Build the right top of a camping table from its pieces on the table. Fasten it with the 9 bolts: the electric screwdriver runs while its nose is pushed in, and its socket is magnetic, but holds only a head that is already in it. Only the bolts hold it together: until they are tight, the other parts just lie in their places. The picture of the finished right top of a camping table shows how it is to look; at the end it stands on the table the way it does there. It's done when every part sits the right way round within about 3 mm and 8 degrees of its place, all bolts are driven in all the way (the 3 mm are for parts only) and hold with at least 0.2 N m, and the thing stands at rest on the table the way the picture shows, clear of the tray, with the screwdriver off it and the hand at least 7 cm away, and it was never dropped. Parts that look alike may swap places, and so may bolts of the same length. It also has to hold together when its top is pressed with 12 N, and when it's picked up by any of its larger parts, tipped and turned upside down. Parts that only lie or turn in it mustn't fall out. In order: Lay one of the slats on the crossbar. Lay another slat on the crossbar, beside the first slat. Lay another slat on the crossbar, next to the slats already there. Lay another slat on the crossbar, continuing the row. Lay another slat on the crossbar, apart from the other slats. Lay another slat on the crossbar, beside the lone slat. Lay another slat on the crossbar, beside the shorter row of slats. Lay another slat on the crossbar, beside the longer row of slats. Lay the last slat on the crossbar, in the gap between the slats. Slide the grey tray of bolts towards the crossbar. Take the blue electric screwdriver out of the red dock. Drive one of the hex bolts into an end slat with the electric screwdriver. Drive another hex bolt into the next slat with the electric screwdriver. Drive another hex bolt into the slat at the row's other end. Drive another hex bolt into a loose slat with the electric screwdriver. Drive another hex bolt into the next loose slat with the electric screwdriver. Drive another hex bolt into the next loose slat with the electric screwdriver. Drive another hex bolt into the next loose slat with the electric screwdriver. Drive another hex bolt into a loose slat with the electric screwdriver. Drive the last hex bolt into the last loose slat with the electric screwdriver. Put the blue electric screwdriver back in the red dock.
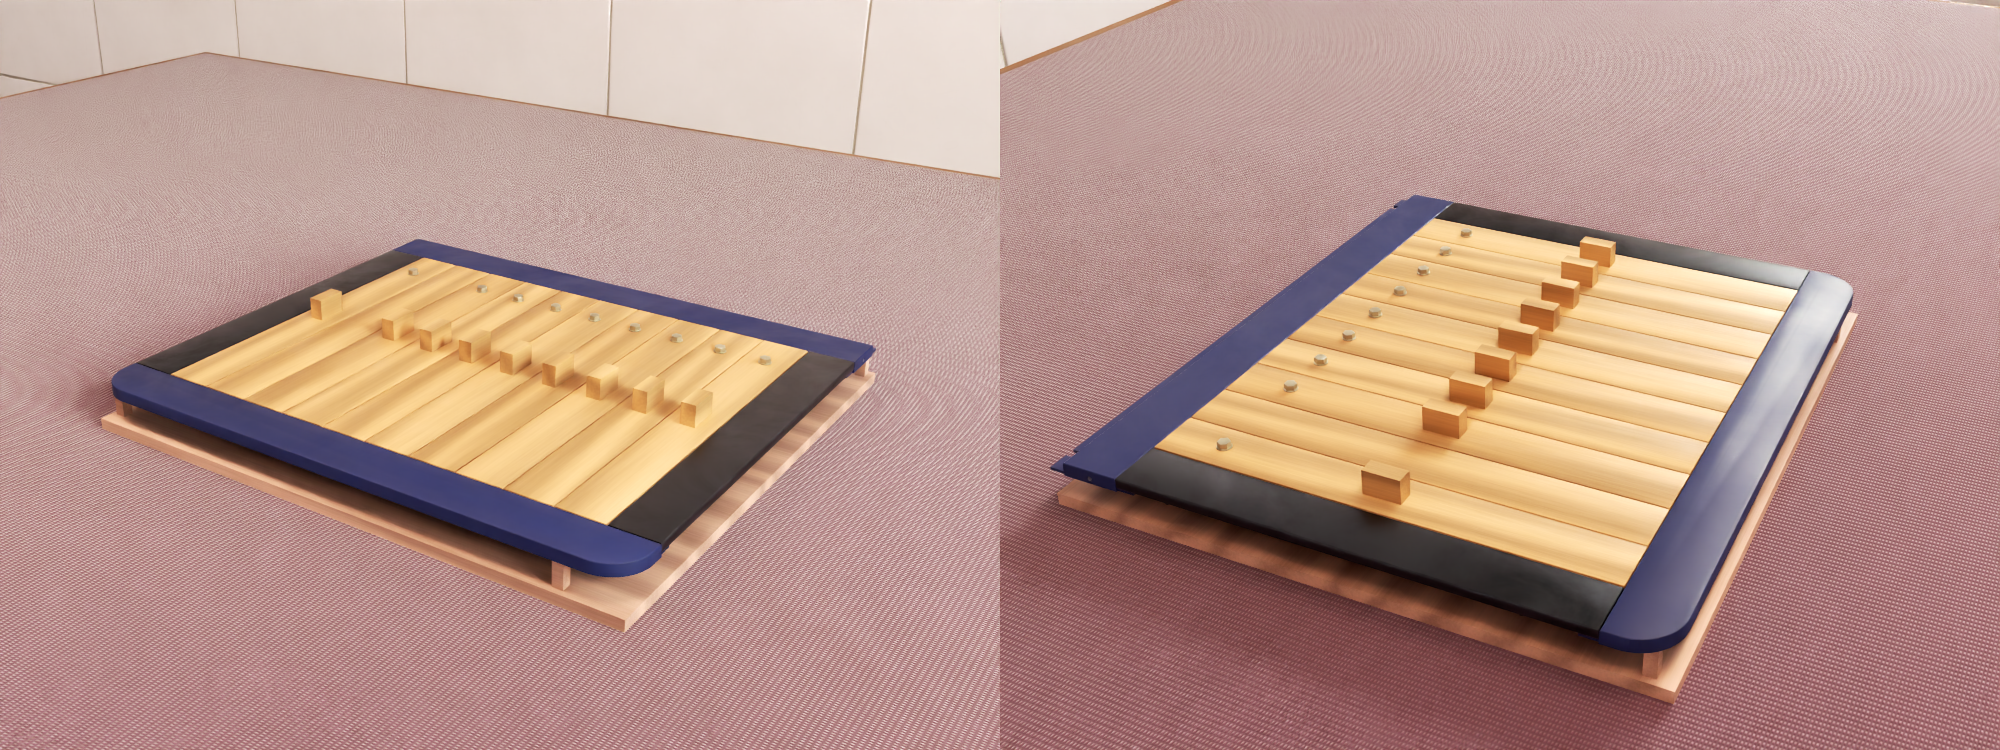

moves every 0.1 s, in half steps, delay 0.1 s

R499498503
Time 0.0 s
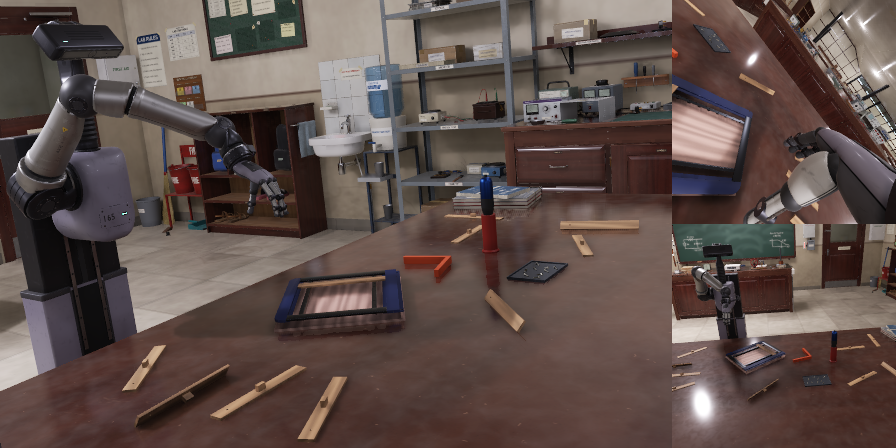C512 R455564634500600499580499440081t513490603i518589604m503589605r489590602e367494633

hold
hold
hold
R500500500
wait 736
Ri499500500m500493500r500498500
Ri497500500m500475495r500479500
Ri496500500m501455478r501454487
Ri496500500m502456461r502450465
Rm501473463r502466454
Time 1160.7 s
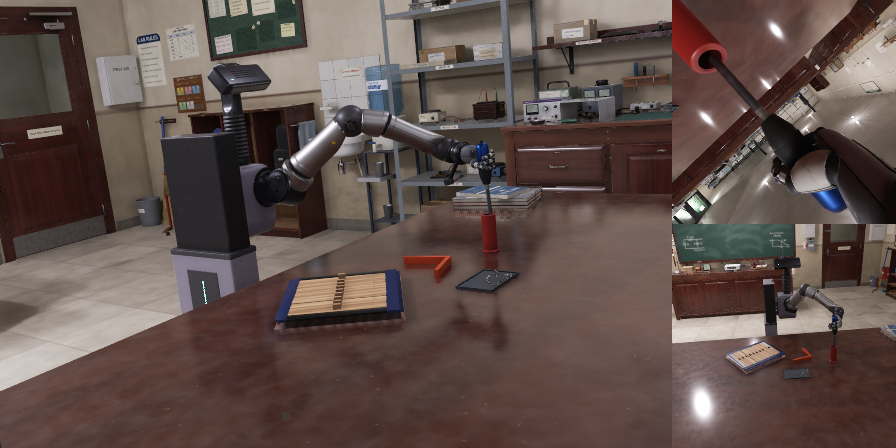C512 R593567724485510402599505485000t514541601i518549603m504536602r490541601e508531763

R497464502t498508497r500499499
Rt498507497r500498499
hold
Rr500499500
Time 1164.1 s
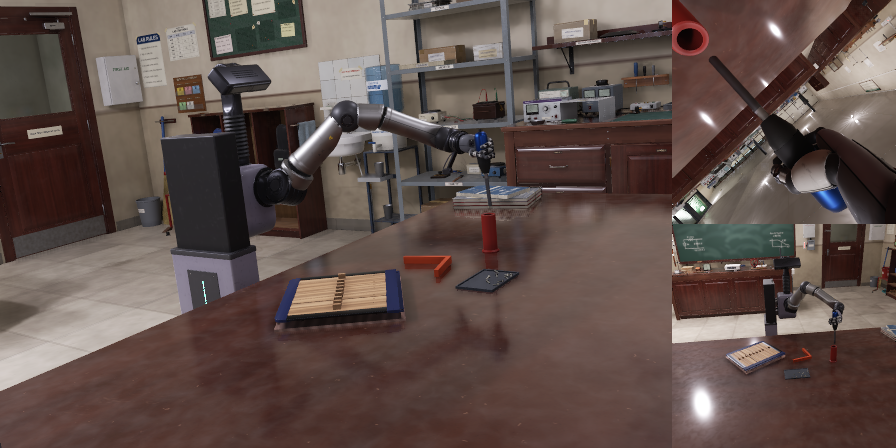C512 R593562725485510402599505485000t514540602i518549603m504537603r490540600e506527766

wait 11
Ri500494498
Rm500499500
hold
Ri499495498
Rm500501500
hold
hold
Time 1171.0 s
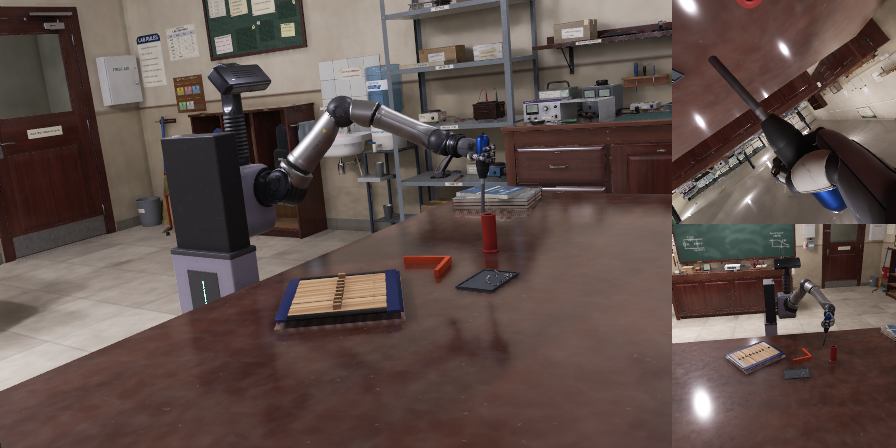C512 R589561707496502400597522497000t514540602i518549603m504537602r490540600e503524770

R414476395500490539500e484482532
R398470409503496537500e481482532
R388468422505500536500
R382468436505506536500e447462489
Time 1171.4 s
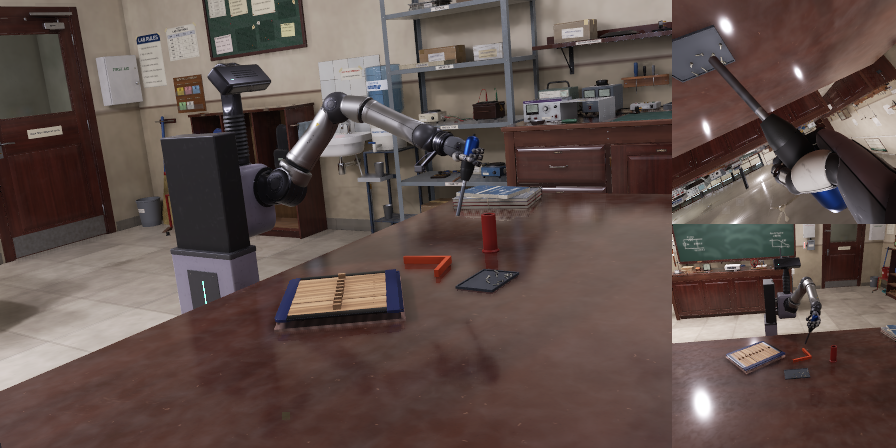C512 R576558690502500400590543502000t514540602i518549603m504537602r491540600e501521774

R375476448507510535500e430456471
R369486461508514537500e425458470
R365494470509518536500e425462474
R365496479509522539500e436470489
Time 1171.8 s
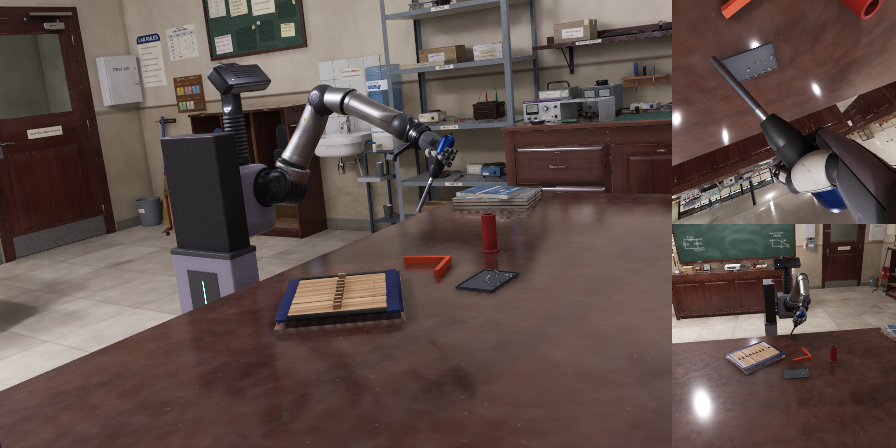C512 R556554681496503400580560499000t514540602i518549603m504537602r491540600e491515773

R367500487509524539500r499500500e452478505
R370504495509526539500e470486520
R369510502509528539500e489492532
R371514505507530540500r500499500e506500543
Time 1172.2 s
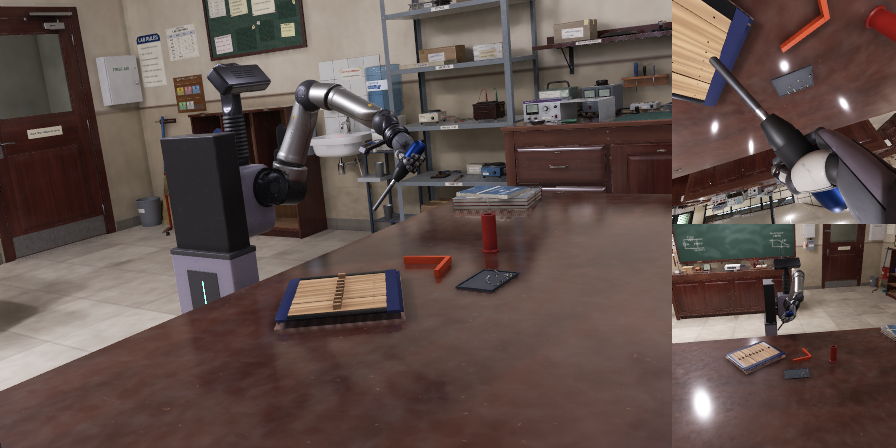C512 R535554678483505402565575492000t513541602i518549603m504537602r490540600e482510773

R373518509505532541500e521508548
R378520513505532541500m500501501e532514546
R383522517505532541500r501500500
R388520521505530541500
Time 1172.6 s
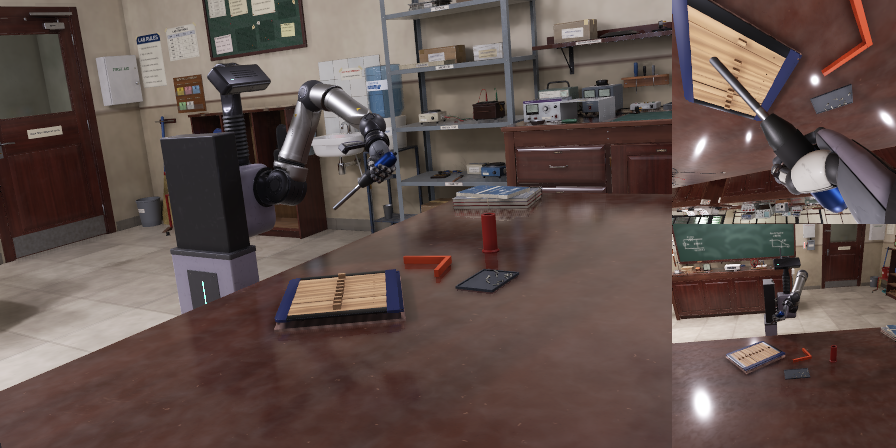C512 R514558679466502406545588485000t513541602i518549603m504537603r490540600e484511781

R392518521503530542500
R396516523503528542500r500499499
R402514522503528542500
R408512525504528544500
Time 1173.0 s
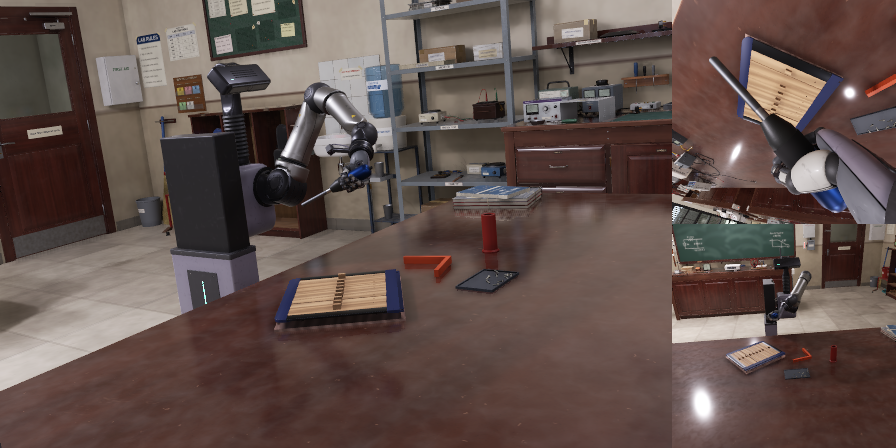C512 R497561682452494412521596482000t513541602i518549603m504537603r490540600e488513786

R415508524506528543500
R423506526506528543500r500501501
R430502527505528541500
R440500528507528540500
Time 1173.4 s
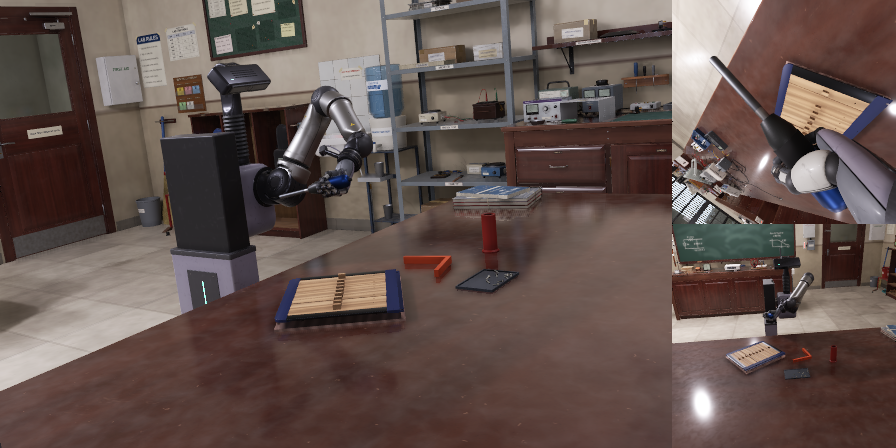C512 R484562686442483420495598483000t513541602i518549603m504537603r490540600e493516787

R450496529509528539500r500499499
R462496531511530540500r500498499
R476496530511530540500
R494500534514532536500r500499500
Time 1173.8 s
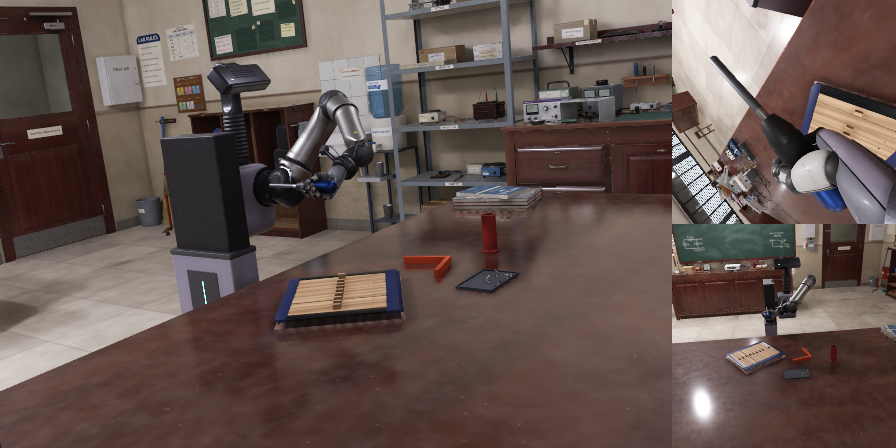C512 R476562691435473429471595490000t513541602i518549603m504537603r490540600e498520787

R507502533514532531500
R515502530512528525500
R516502523510522517500
R511502515506514510500
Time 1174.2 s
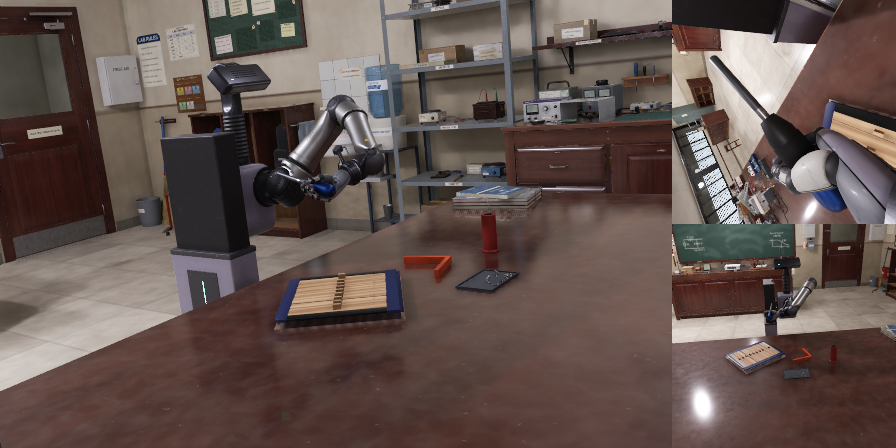C512 R477562695429466438454589503000t513541602i518549603m504537603r490540600e504524783

hold
hold
Ri500494498m499500500
hold
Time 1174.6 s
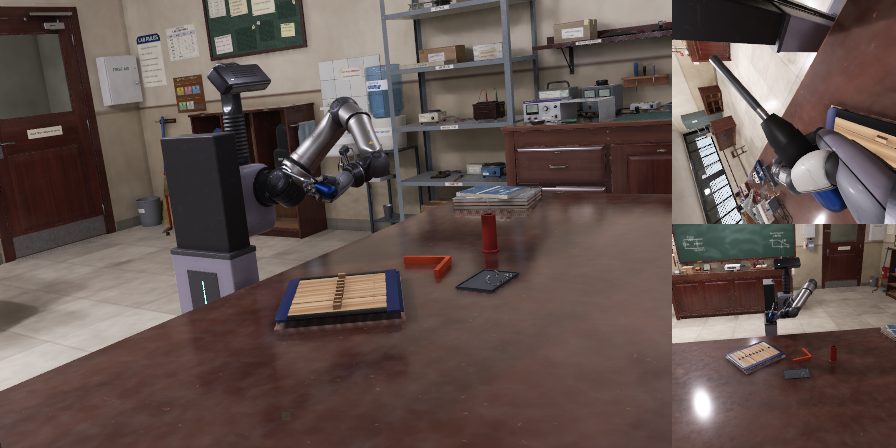C512 R478563697428464441451587506000t513541602i518549603m504537603r490540600e505525782

hold
Ri499495498m500501501
hold
Rt498506498
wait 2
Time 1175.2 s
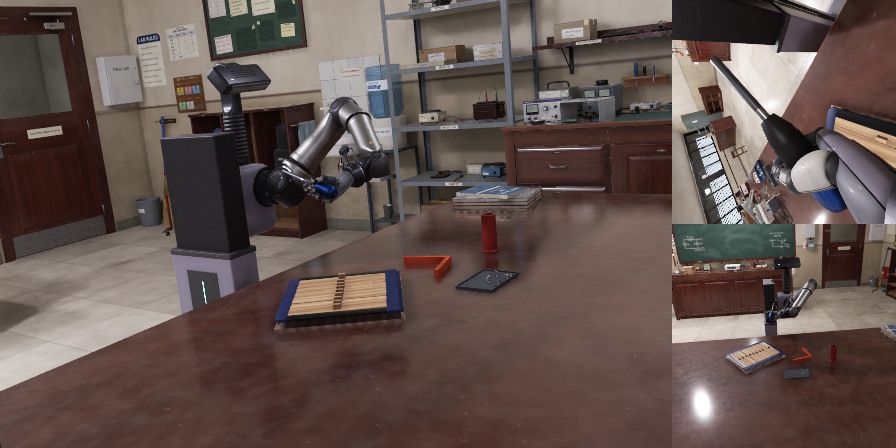C512 R478563697428464441451587506000t513540602i517549603m503537603r490540600e505525782

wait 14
Rm501500500
hold
hold
Rm500499499
Rt497507497
hold
hold
hold
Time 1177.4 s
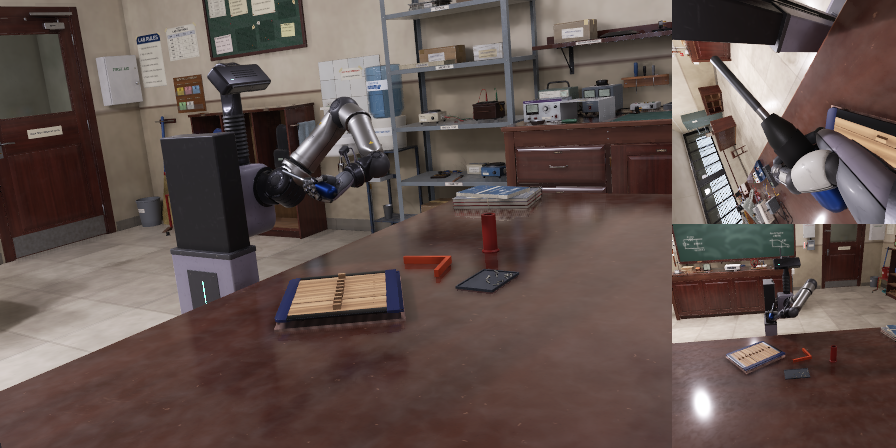C512 R478563697428464441451587506000t513540602i517549603m504537602r490540600e505525782

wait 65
Ri500496499
hold
hold
hold
hold
hold
hold
hold
hold
hold
hold
hold
hold
hold
hold
hold
hold
hold
hold
hold
hold
hold
hold
Rm500500501
hold
hold
Rm500499499
hold
hold
hold
hold
hold
hold
hold
hold
hold
hold
hold
hold
hold
hold
hold
hold
hold
hold
hold
hold
hold
hold
hold
hold
hold
hold
hold
hold
hold
hold
hold
hold
Ri500495498
hold
hold
hold
Ri500496499
hold
hold
hold
hold
hold
hold
hold
hold
hold
hold
Ri500495499
hold
hold
hold
hold
hold
hold
hold
hold
hold
hold
hold
hold
hold
hold
hold
hold
hold
hold
hold
hold
hold
hold
hold
hold
hold
hold
hold
hold
hold
hold
hold
hold
hold
hold
Rm500500501
hold
hold
Rm500500499
hold
hold
Rt498506497
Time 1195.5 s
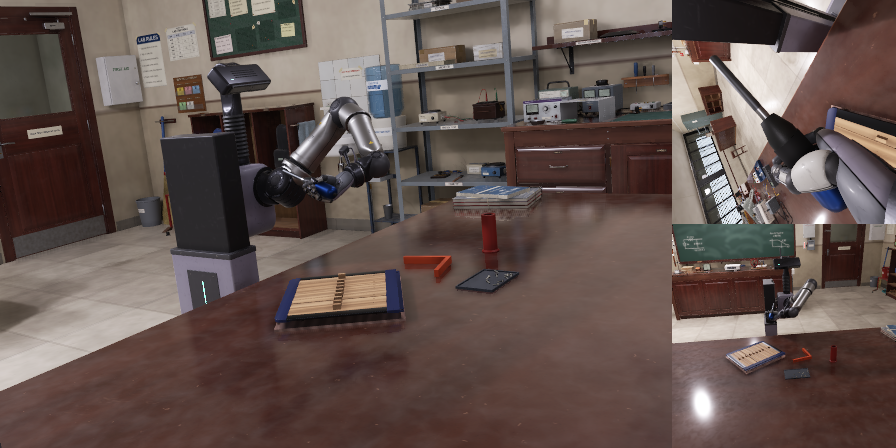C512 R478563697428464441451587506000t513541602i518550603m504537602r490540600e505525782

Ri499494498
hold
hold
Rm500500501
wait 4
Rm500499500
Rt498506498
hold
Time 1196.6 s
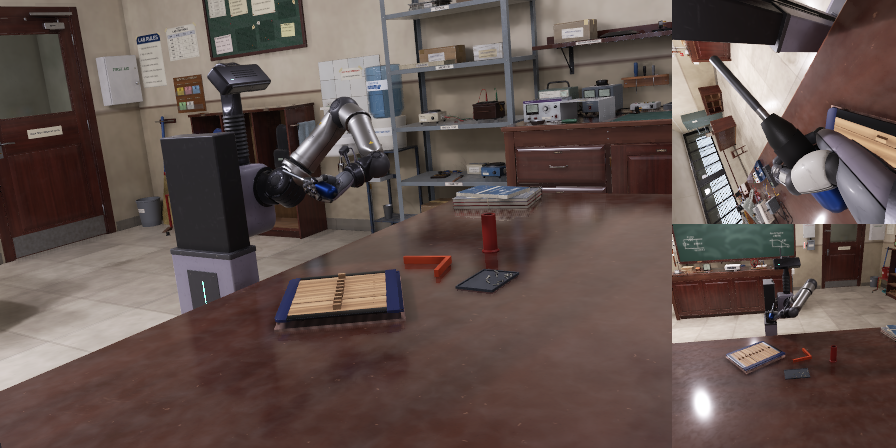C512 R478563697428464441451587506000t513540601i518549603m504537603r490540600e505525782

hold
Rt498507497
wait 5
Rm500499499
hold
hold
hold
hold
Rr500500501
hold
Rm500500501
hold
hold
Rm500500499
hold
hold
hold
hold
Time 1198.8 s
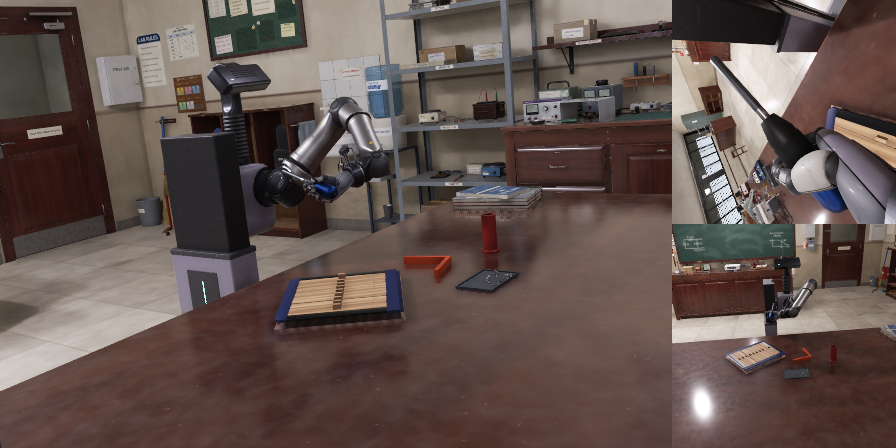C512 R478563697428464441451587506000t513540601i518549603m503537603r490540600e505525782

hold
hold
hold
hold
Rm500500501r500499499
hold
hold
hold
hold
Rm500499499
hold
hold
Rm500501500
hold
hold
hold
Rm500499500r500499499
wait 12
R508498498498498492500
R520500491494496485500
R540502481488492475500
R555506475483490466500
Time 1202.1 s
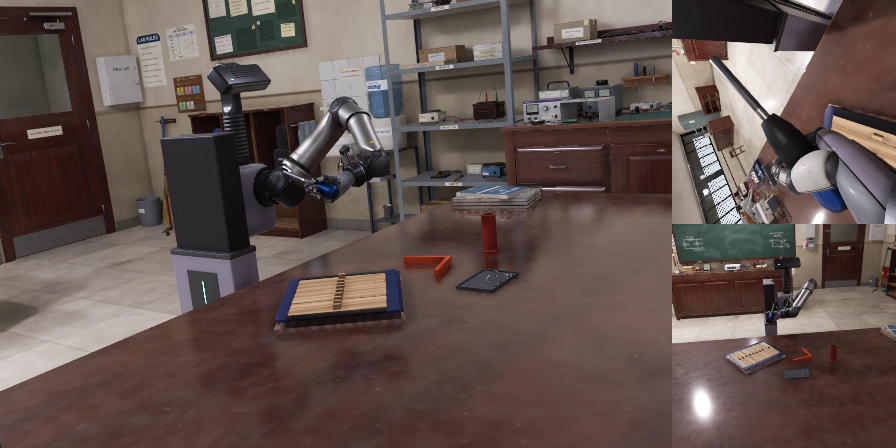C512 R479563696427466440454589505000t513541601i518549603m503537603r490539600e505525781

R567508473480488461500
R572508470478486457500
R577506469478486457500
R580506470478486457500
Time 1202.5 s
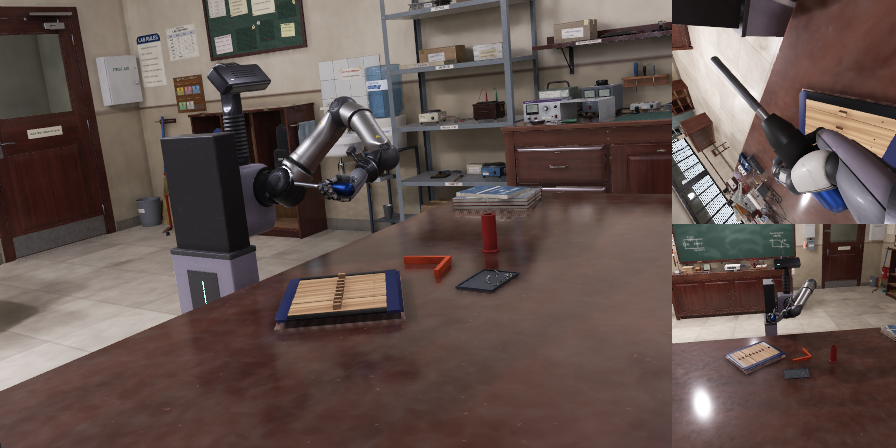C512 R489565692425474439472596493000t513541601i518549603m503537603r490539600e505525780

R584504470476486458500
R587504470478486457500r500500501
R586506469477488456500
R586508469477488456500
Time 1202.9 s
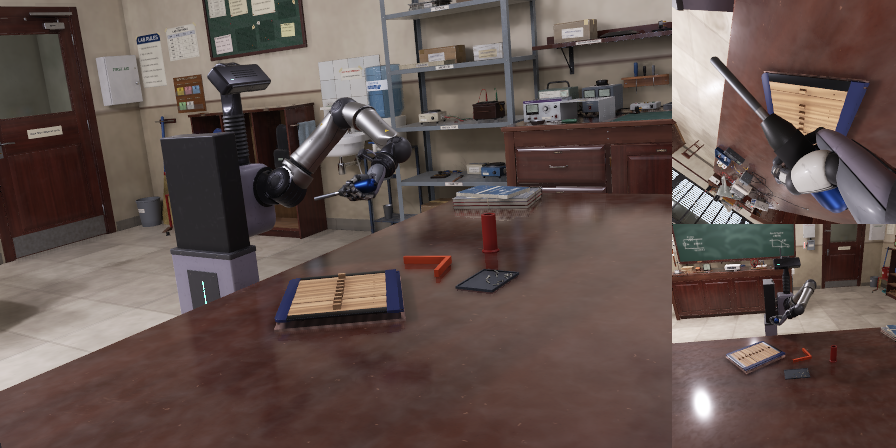C512 R503566686425483436496598479000t513541601i518549603m503537603r490540600e506526778

R585510467477490456500
R587512466477490456500
R587516466478490455500
R587518466478490455500
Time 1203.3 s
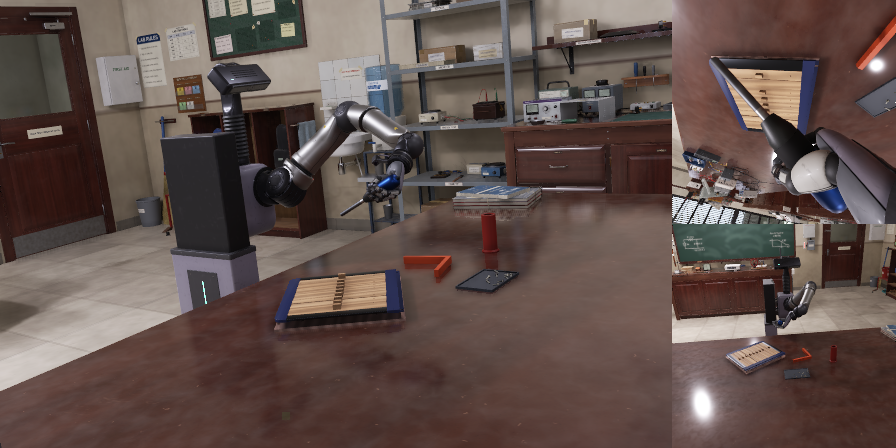C512 R519569680425494434524591465000t513540601i518549603m503537603r490540601e510530775

R588520468481492455500
R589522467480492454500
R588524465480492454500
R586526464480492454500
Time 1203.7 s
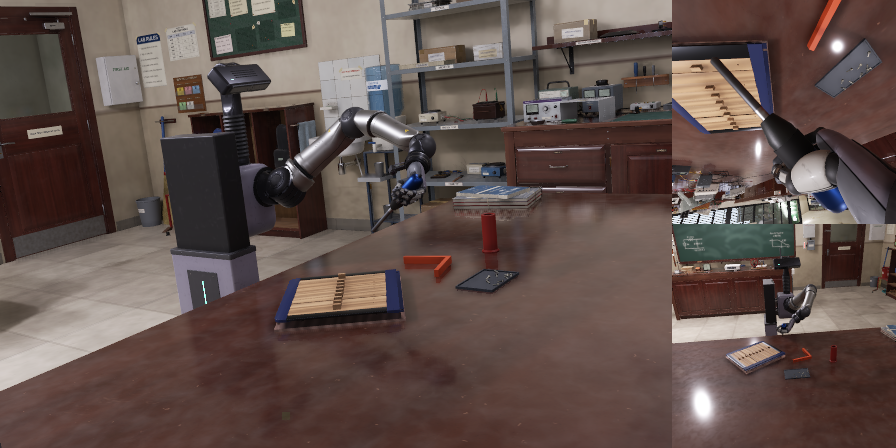C512 R531573675428504431544579458000t513540601i518549603m503537603r490540601e513534772

R584526461480492454500
R583526459480490454500
R583524456479488456500
R586522457479486456500
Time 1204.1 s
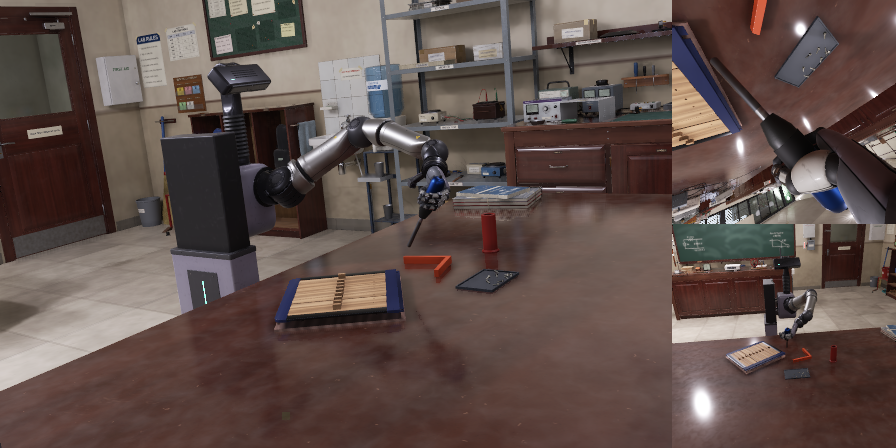C512 R546578668433513427564560452000t513540601i518549603m503537603r490540601e517541767

R587518459478484457500
R584514461476480458500
R583508464473476462500
R579506466474474467500
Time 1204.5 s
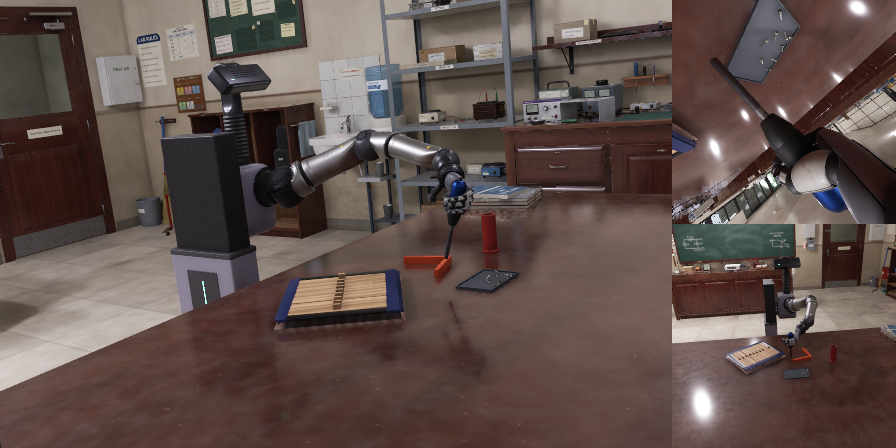C512 R560582661443519420579537452000t513540601i518549603m503537603r490540601e520551762

R571514471477474472500
R558526476481478479500
R535536484488484486500r501499499
R517538493
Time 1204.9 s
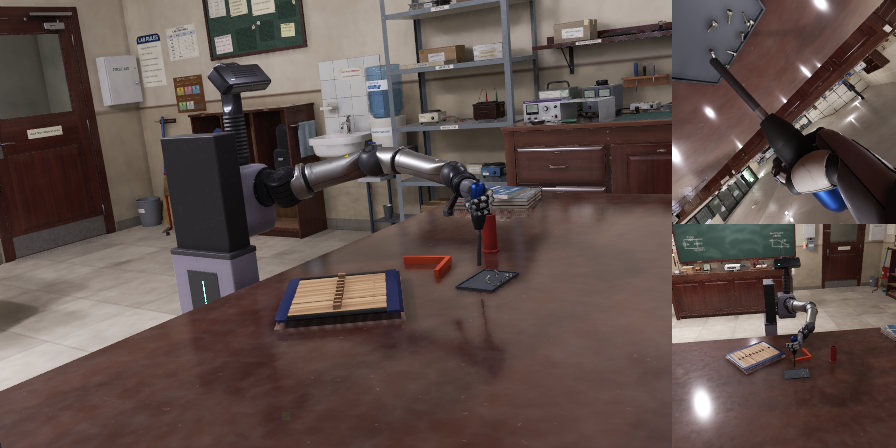C512 R572585656457516411590517459000t513540601i518549603m503537603r490540601e522561759

R503530498
R498516501499498498500r500499499
R497504502
hold
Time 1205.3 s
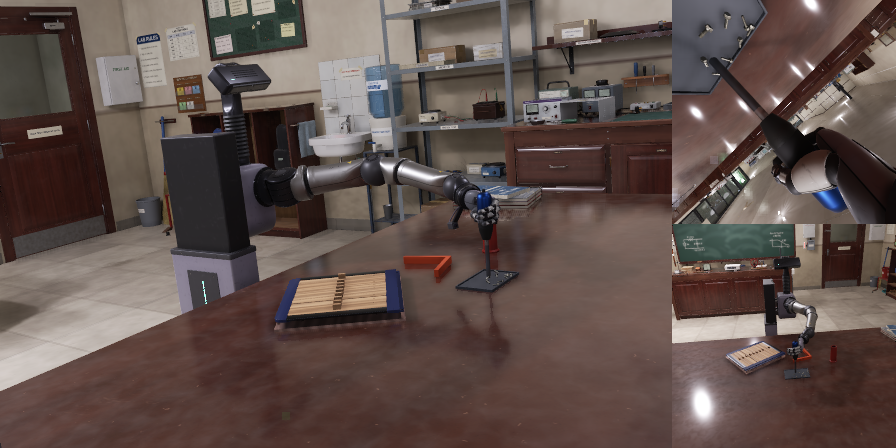C512 R575590654461514409592513462000t513540601i518549603m503537603r491539600e523567758

hold
hold
Rr500501500
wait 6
Rr500501501
hold
hold
Rr500499500
hold
hold
Rr500499499
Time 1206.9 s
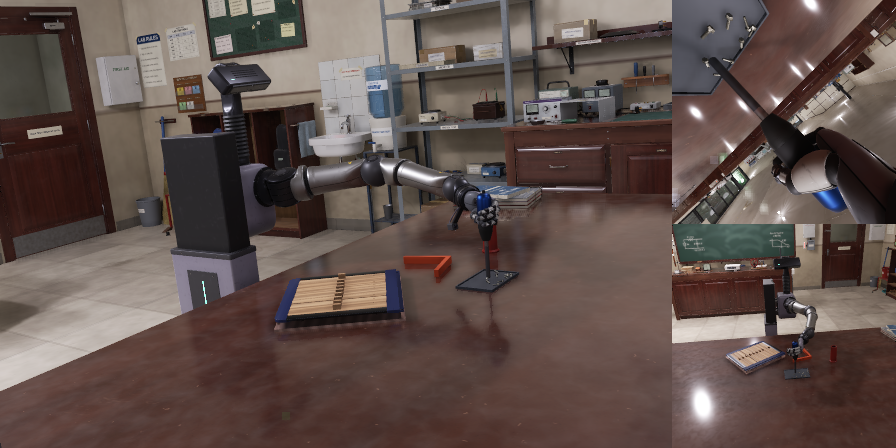C512 R575590654461514409592513462000t513540601i518549603m503537603r490540600e523567758

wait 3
Rr500501501
hold
hold
Rr500499500
hold
hold
Rr500499499
hold
hold
Rt499507498m500499499
hold
Rr500501501
hold
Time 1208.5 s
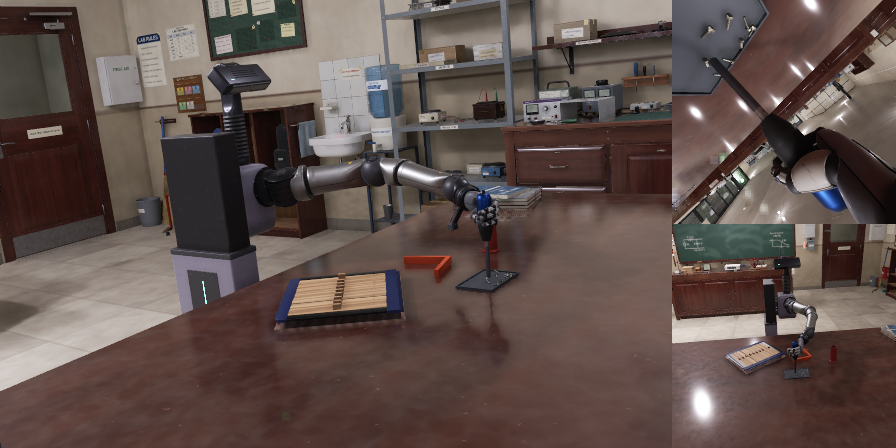C512 R575590654461514409592513462000t513540602i518549603m503536602r490539600e523567758

Rt499508497m500500501
Rr500499500
hold
Rm501500499
hold
Rm500499499
Rm500497499
